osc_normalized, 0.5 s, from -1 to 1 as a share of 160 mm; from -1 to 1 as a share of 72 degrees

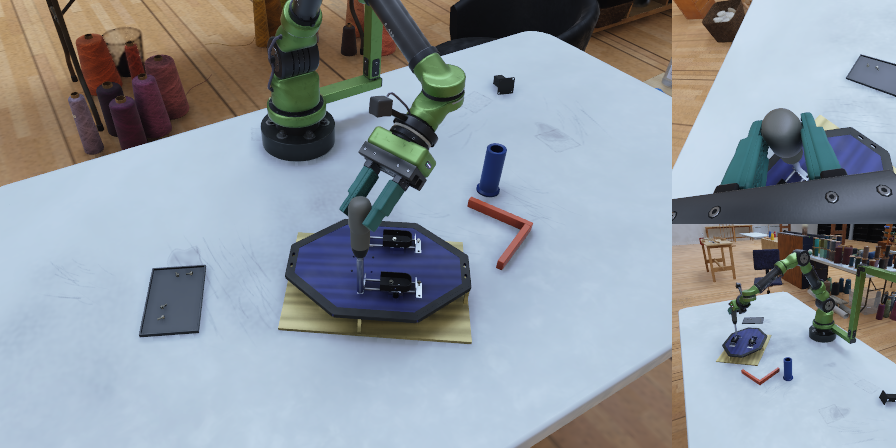R 497 -139 216, 24 -77 -59, -96 -28 -2, 34. Camera 1015 -469 768, -64 36 -68, 49 87 -1

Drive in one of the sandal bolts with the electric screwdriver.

[-0.006, 0.001, 0.069, 0.000, 0.000, 0.000, 0.48]
